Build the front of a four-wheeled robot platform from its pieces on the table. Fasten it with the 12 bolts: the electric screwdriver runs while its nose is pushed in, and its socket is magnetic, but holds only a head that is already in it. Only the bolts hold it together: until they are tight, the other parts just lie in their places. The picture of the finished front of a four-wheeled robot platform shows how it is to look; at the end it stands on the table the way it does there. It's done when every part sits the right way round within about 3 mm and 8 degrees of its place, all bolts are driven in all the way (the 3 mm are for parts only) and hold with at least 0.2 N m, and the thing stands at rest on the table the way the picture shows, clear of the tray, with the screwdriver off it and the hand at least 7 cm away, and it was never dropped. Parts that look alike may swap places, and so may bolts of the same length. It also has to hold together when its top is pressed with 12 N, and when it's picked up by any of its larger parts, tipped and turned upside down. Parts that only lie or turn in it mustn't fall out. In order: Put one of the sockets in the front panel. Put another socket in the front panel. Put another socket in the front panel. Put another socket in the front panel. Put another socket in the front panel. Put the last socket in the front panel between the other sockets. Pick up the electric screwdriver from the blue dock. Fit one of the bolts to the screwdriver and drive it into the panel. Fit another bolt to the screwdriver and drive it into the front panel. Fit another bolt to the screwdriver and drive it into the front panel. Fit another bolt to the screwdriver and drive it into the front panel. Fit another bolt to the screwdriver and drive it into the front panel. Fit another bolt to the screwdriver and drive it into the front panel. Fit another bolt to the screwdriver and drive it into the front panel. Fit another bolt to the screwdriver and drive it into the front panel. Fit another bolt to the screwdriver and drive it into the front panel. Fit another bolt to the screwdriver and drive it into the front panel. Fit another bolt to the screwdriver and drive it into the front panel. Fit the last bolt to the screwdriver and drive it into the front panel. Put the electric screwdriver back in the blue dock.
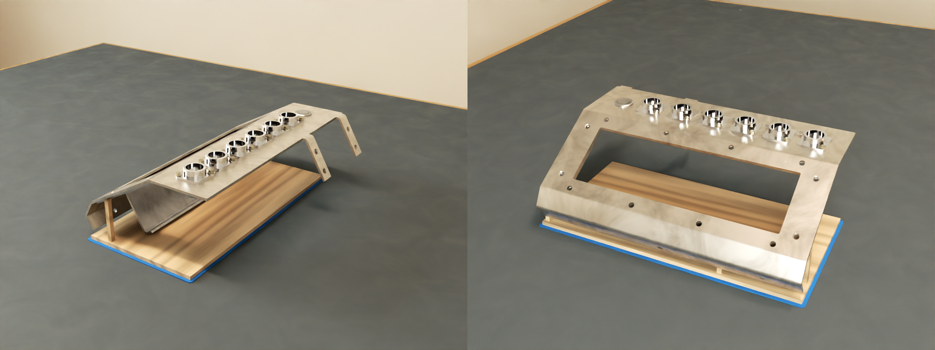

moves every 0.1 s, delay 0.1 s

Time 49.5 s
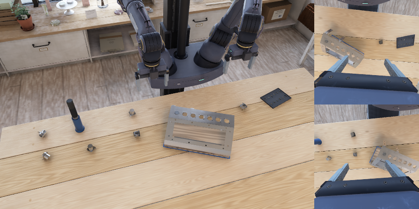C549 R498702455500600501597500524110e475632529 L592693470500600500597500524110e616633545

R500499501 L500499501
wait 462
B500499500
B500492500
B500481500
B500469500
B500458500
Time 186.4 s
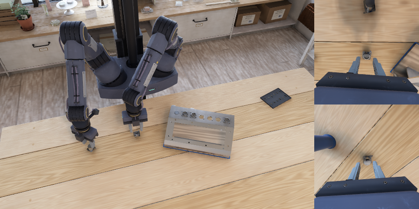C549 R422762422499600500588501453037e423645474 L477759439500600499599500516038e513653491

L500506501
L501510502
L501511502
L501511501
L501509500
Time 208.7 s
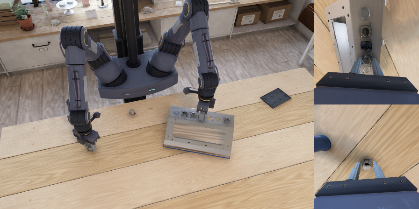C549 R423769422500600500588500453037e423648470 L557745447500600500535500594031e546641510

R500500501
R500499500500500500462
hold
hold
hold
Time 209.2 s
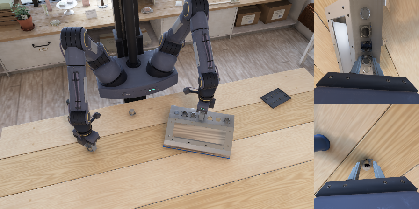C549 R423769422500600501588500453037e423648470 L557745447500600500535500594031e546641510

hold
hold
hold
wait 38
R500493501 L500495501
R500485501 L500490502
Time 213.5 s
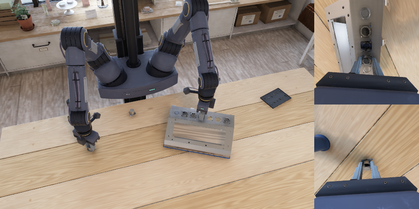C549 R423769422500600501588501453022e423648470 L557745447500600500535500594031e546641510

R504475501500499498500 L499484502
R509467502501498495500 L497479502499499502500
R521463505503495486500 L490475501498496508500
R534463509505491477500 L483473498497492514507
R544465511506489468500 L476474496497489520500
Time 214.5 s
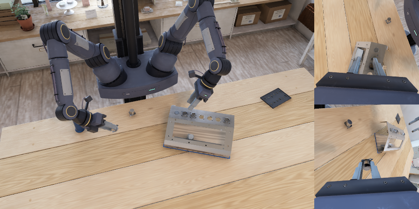C549 R456738429574565519568430476022e404647477 L538723445448585488501515599038e553638521

R550477512498494455500e485537469 L467484496502489530500
R550478514497497455500 L468485497503491528500
R549479514497499458500 L470488496503493524500
R545481512497500463500 L472491496503495519500
R539484511498501470500 L476495496502497514500
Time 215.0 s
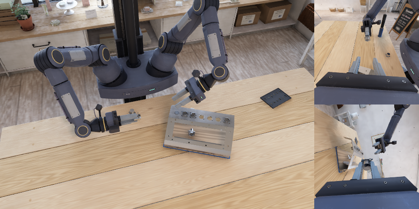C549 R482727434597496525499401486022e396667461 L521715443417552480479504598038e558641519

R534486510499502476500 L479498497501498509500
R528488508499502482500 L482501498
R522491507499502487500 L487503498500500501500
R518493505500502491500 L490503498
R513495504500501494500 L492503499
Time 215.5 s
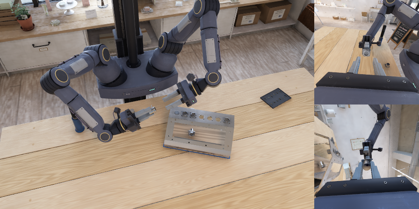C549 R498721438590462522463408490022e398685450 L511716441412542479476500597038e558643516

R506497503 L495501500
R502498502500500499500
hold
hold
hold
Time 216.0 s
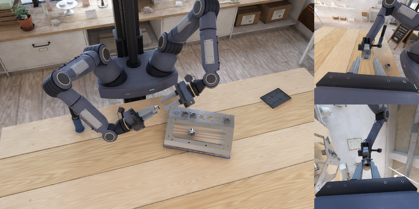C549 R501720438588458522459409490022e400688449 L510716440412542478476500597038e558643515

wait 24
L499500501
L497501500
L493502499
L491502498499500501500
L490503498
L492503498
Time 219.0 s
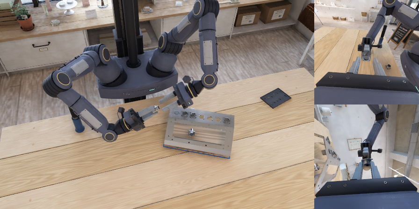C549 R501720438588458522459409490022e400688449 L507717440412542478476500597038e558643513

L494503499
L495502499
hold
hold
L500499501500500500462
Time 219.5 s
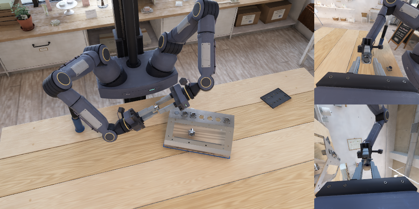C549 R501720438588458522459409490022e400688449 L504719439412541478476500597038e557644512

hold
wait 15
R499500501500500500516
hold
hold
R500499501
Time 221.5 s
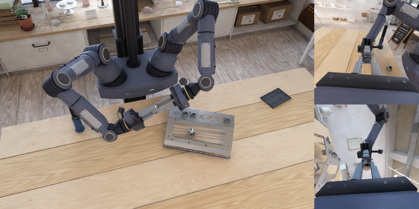C549 R501720438588458522459409490022e400688449 L504719439412541478476500597024e557644512

hold
hold
hold
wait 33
R496501500 L504497502
R490504499 L511494504
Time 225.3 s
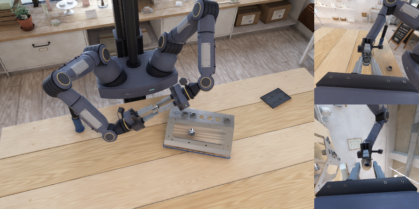C549 R501720438588458522459409490038e400688449 L504719439412541478476500597024e557644512

R481508496499500501500 L522494505499500495500
R472511494499500503500 L535496506499501487500
R466507493498500513500e488473514 L544500507498504477500
R464500493495499529500 L552506508498506466500
R466490495492499541500 L557510509498508459500
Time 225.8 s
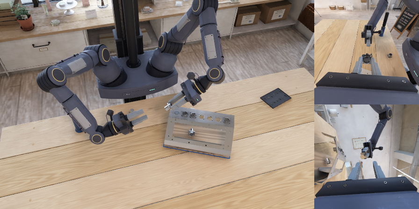C549 R487724435593472523473404492038e395684452 L521718441424562480481508598024e557641518

R472482498492499544500 L556512508500511456500
R476474499492500546500 L558515507502513454500
R481470501493501546500 L558517507504513455500
R483469503493503545500 L554517506505512460500
R480468504492504545500 L547518505506511467500
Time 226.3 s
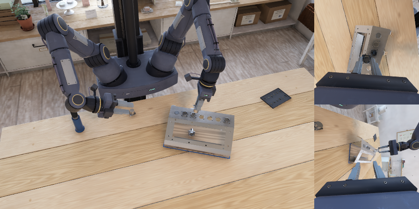C549 R473712435583552522553415503038e401644482 L552725444488599491511511599024e548636521

R472472506492505546500 L536520505505508476500
R464479508492506545500 L522521504503504487500
R455485509492507542500 L512520503502502494500
R450494510493508533500 L505516502
R450501511495508525500 L500511501
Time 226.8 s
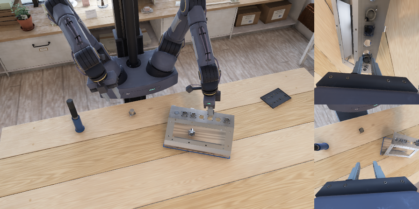C549 R455700439521598505598479500038e406633503 L566736445518598497523499597024e543638514

R455506511497506516500
R463508510499504509500
R472508508500503504500
R479507506500502502500
R484506504
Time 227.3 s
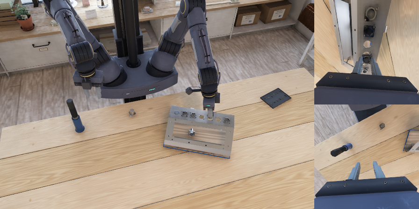C549 R435704443500600500600500490038e401632513 L566738445518598497523499597024e543638512

R490504503
hold
R499500501500501500500
hold
hold
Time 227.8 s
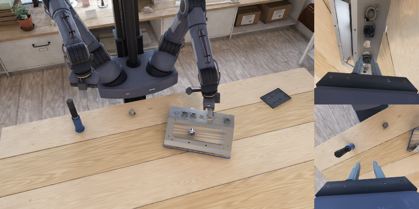C549 R431705444500600500599500489038e400632515 L566738445518598497523499597024e543638512

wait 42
L500500501
L500502501
L500502501499500499500
L499501501
L499501501
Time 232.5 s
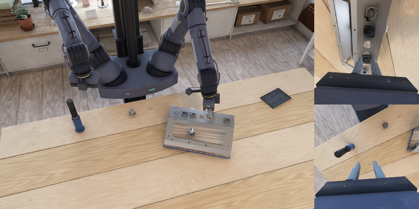C549 R431705444500600500599500489038e400632515 L566739445518598496523500597024e543638512

L500502501
L500502501500500501500
L499500501500500502500
L499499500501500504500
L500500500501500506500
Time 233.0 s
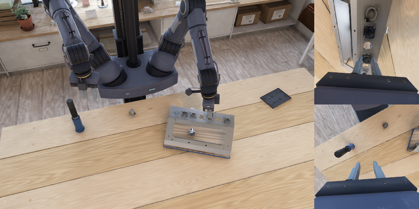C549 R431705444500600500599500489038e400632515 L565740445516599496523500597024e543639512

L501500501501500508500
L502499501502500508500
L502499501502500508500
L501500501501500507500
L501500501501500505500
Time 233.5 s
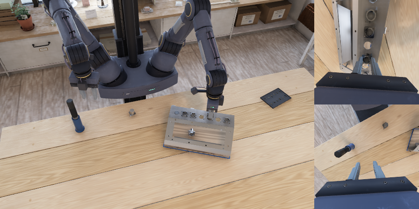C549 R431705444500600500599500489038e400632515 L566740445502600500523500597024e548641511

L500501500
L500501501
L500501501
L500503501
L500504501
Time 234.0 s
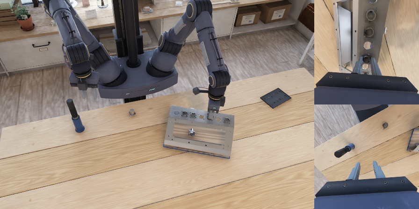C549 R431705444500600500599500489038e400632515 L566741445499600500523500597024e550642510

L500504501
L500504501
L500504501
L500504501
L500503501
